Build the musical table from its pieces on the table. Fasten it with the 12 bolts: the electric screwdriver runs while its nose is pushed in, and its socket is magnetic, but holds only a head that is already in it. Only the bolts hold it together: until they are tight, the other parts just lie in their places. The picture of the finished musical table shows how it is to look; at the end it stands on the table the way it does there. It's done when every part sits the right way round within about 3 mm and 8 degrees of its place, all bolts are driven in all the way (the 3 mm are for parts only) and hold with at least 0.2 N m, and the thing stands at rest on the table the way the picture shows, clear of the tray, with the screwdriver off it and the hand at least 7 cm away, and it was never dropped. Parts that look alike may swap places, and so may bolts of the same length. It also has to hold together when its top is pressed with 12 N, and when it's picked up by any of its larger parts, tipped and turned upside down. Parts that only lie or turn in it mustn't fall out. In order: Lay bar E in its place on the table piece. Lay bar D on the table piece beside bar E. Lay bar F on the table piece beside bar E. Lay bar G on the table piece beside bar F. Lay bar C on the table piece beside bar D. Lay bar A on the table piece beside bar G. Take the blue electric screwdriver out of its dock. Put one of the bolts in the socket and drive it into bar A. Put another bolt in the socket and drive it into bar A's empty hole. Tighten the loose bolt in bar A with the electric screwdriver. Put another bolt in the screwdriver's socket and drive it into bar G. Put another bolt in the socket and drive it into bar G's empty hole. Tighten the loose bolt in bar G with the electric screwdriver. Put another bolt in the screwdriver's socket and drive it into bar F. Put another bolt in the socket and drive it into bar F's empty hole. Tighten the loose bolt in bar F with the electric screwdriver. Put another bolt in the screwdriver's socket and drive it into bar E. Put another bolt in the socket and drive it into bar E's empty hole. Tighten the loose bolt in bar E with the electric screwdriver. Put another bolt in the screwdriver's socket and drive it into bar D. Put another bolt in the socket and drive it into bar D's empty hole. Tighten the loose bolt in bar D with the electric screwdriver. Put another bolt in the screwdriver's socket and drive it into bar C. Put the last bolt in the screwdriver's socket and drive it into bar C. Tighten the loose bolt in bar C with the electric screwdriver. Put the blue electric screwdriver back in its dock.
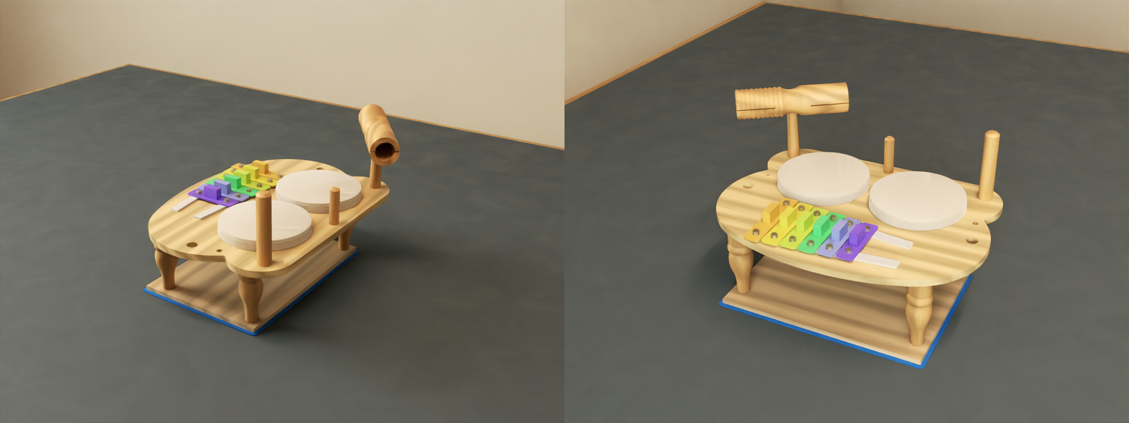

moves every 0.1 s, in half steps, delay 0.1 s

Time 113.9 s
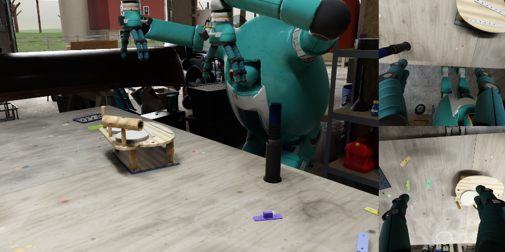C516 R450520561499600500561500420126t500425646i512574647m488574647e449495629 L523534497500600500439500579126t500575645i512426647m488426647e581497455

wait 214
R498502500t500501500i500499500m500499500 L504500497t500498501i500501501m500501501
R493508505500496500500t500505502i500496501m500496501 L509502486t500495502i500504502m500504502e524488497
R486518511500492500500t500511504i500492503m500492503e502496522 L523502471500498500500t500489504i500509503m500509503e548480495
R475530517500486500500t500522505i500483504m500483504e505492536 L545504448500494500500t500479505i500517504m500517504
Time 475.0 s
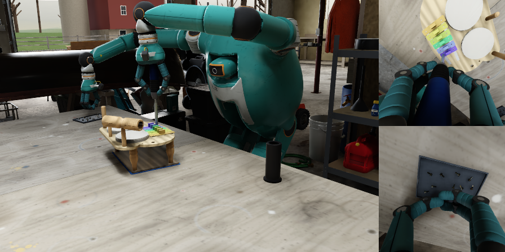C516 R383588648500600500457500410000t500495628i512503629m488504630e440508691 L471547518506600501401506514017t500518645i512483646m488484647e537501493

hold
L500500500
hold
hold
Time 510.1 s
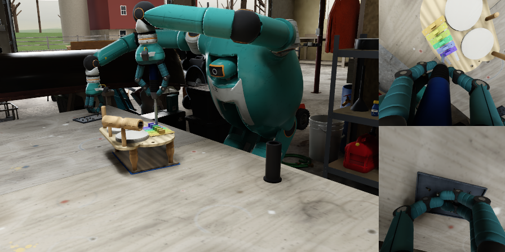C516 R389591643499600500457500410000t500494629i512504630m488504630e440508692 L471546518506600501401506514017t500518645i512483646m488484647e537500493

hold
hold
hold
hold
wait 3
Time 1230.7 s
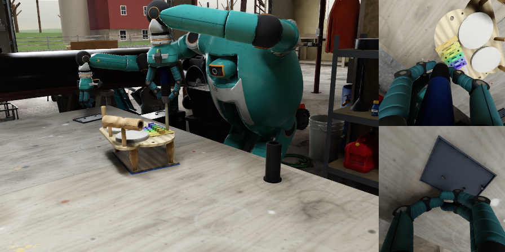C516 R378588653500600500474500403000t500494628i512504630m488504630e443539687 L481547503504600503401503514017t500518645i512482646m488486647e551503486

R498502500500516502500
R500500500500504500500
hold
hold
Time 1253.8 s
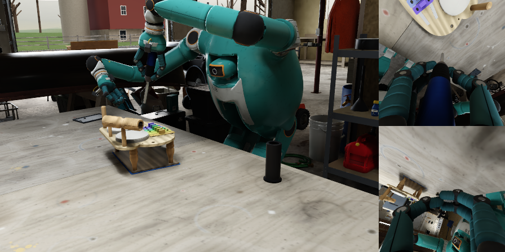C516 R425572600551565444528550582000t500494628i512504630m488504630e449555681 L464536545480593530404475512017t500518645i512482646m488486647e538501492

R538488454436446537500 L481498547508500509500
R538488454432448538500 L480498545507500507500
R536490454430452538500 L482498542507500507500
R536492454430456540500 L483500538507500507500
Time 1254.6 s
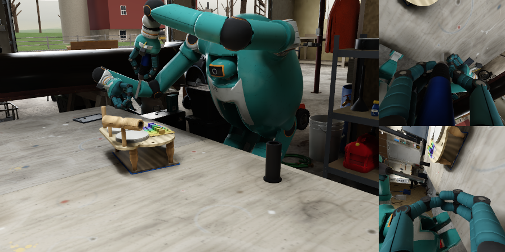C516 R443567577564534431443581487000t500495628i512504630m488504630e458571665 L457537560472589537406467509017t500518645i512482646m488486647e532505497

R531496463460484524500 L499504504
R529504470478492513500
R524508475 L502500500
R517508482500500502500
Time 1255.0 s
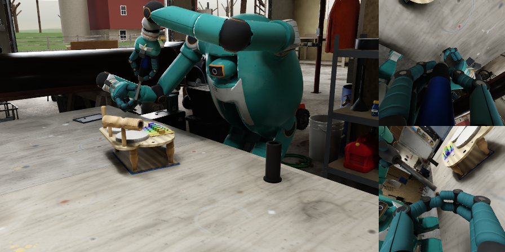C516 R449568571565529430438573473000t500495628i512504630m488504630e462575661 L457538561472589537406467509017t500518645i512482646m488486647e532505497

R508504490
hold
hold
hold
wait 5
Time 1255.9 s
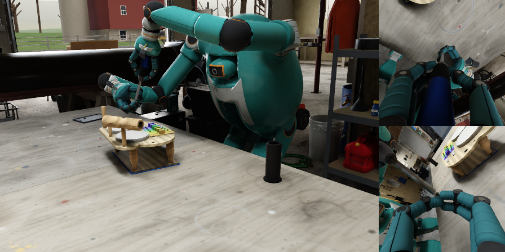C516 R450568570564530430437573474000t500495628i512504630m488504630e462575660 L457538561472589537406467509017t500518645i512482646m488486647e532505497

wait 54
L502500500504494497500
L502502500507480493500
L502502498510470488500
L500502500512468487500
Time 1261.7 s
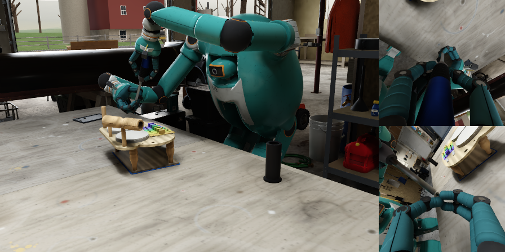C516 R450568570564530430437573474000t500495628i512504630m488504630e462575660 L457538561472588538404471495017t500518645i512482646m488486647e532505497

L498504500512466487500
L498504502512466487500
Rt500501499 L498504500512468487500
L500506500512468487500
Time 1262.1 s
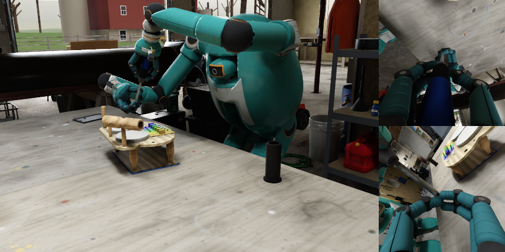C516 R450568570564530430437573474000t500494628i512504630m488504630e462575660 L457539561471588538407482469017t500518645i512482646m488486647e533506496

L502506498512466487500
L504504497512466487500
L504504497510474490500
L502504498505488495500
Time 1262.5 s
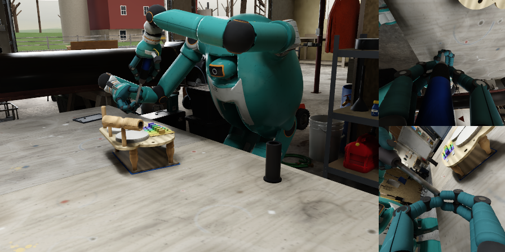C516 R450568570564530430437573474000t500495628i512505630m488504630e462575660 L457540560469587539416494447017t500518645i512482646m488486647e534506495

L502502500
L502500502
L501498504
L499496504
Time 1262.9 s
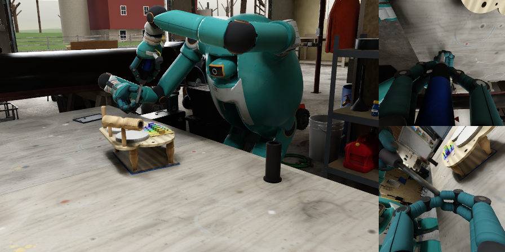C516 R450568570565530430437573474000t500495628i512505630m488504630e462575660 L457540560469587539416495446017t500518645i512482646m488486647e535506495

L496496503
L494498501
L494500499
L497502495
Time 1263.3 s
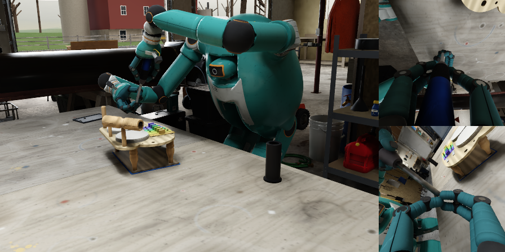C516 R449568570564530430437573474000t500495628i512505630m488504630e462575660 L456540560470587539416495446017t500518645i512482646m488486647e534506496

L501504496
L504504497
L504502501
L505500503
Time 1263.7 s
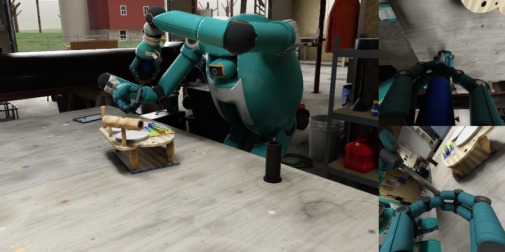C516 R450568570565530430437573474000t500495628i512505630m488504630e462575660 L457541560469587539416495446017t500518645i512482646m488486647e535507495

L501500506
L497498507
L495498505
Rt500501500 L496498501
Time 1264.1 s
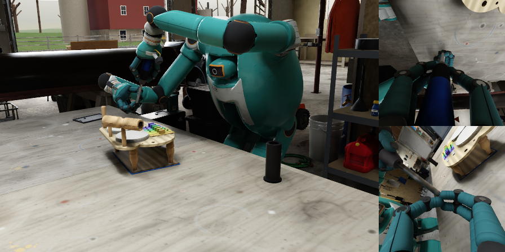C516 R449568570564530430437573474000t500495628i512505630m488504630e462575660 L457541561469587539416494446017t500518645i512482646m488486647e534506495

L498500498498506502500
L500500498495520507500
L500500498490530512500
L500500502488532513500
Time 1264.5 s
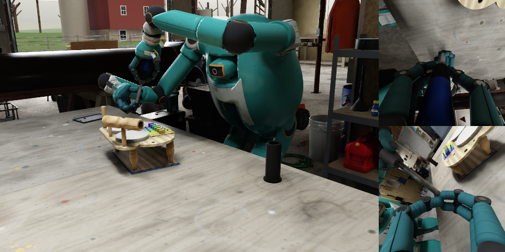C516 R450568570564530430437573474000t500495628i512505630m488504630e462575660 L457541560471587539410489458017t500518645i512482646m488486647e534507496

L501500504488532513500
L500498502489534514500
L500498502489534514500
L500500502488532513500
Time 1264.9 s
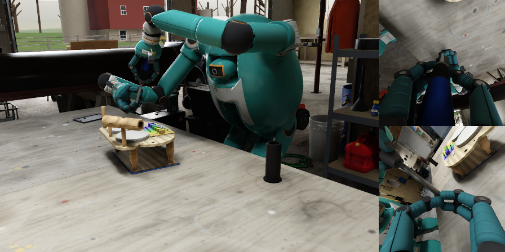C516 R450568570564530430437573474000t500495628i512505630m488504630e462575660 L457541560472588538404476483017t500518645i512482646m488486647e533507496

L500500502488532513500
L500500502488534513500
L500500502488534513500
L500500502489534514500
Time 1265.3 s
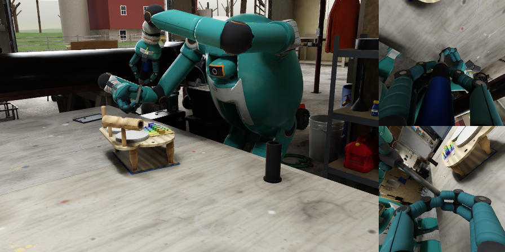C516 R450568570564530430437573474000t500495628i512505630m488504630e462575660 L457541561473589537407466513017t500518645i512482646m488486647e532507497

L500500502489532514500
L500500502488532513500
L500500500488532513500
L500500500488532513500
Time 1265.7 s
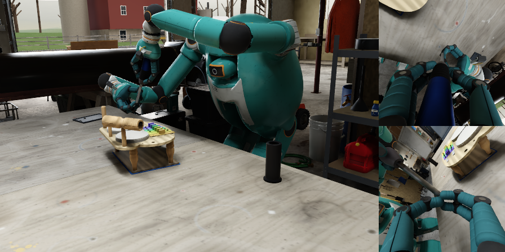C516 R449568570564530430437573474000t500495628i512505630m488504630e462575660 L457541561473589536417460539017t500518645i512482646m488486647e532507497

L500500500488534513500
L500500502489534514500
L500500502492526512500
L500500500495512505500
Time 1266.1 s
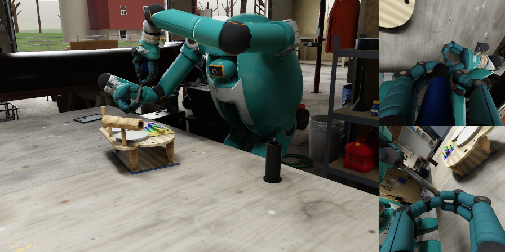C516 R449568570564530430437573474000t500495628i512505630m488504630e462575660 L458541561473590535431457557017t500518645i512482646m488485647e531507497

hold
hold
L500500500502500500500
hold
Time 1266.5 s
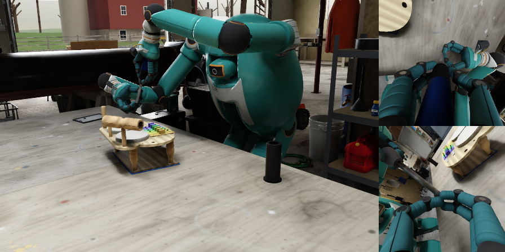C516 R450568570564530430437573474000t500495628i512505630m488504630e462575660 L457541561473590535432457559017t500518645i512482646m488486647e531507497

hold
Le495524505
hold
hold
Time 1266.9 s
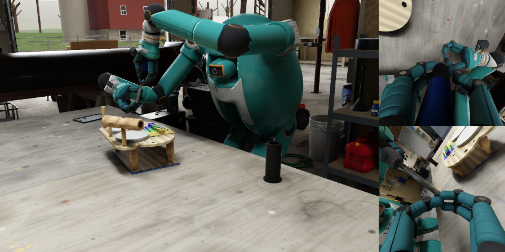C516 R450568570564530430437573474000t500495628i512505630m488504630e462575660 L458541561473590535432457559017t500518645i512482646m488486647e531510498

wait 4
L500496500
L502494500
L502492498
L504490497
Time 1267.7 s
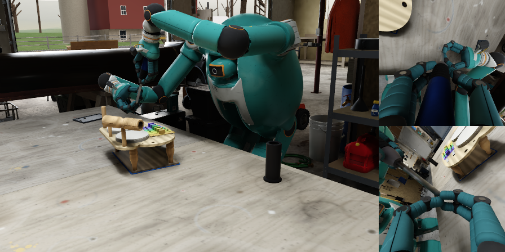C516 R450568570564530430437573474000t500495628i512505630m488504630e462575660 L458540561473590535431457559017t500518645i512482646m488486647e531510498

L505484495500500502500
L507482495
L507486496
L504492499
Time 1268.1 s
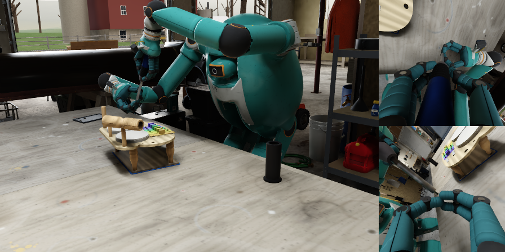C516 R450568570564530430437573474000t500495628i512504629m488504630e462575660 L459537560472590535432456559017t500518645i512482646m488486647e532509497

hold
L500498498
hold
hold
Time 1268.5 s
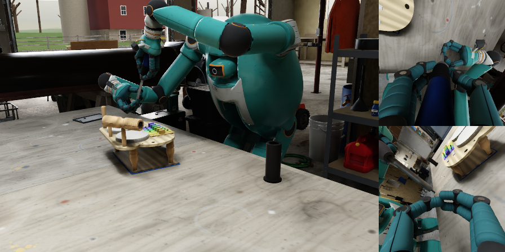C516 R450568570564530430437573474000t500495628i512504629m488504630e462575660 L459537559472590535432456559017t500518645i512482646m488486647e532508497

hold
hold
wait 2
L500498500498500500500
hold
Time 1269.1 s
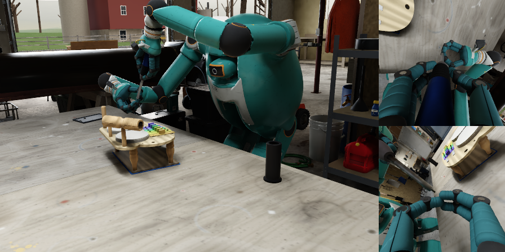C516 R450568570564530430437573474000t500495628i512504629m488504630e462575660 L459537559472590535432456559017t500518645i512482646m488486647e532508497

hold
hold
hold
hold
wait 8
